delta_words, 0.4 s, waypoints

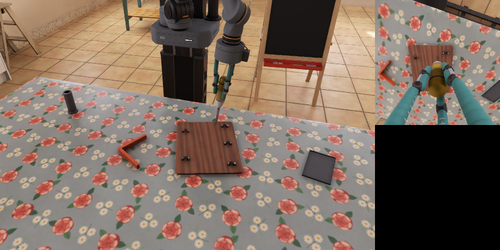R 127 571 966, -10 100 -1, 73 8 68, 36. Base. Camera 766, -1 60 80, 100 1 0

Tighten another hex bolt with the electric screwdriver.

R right 18 up 4 away 6 tipright 5 close 36 B500501500
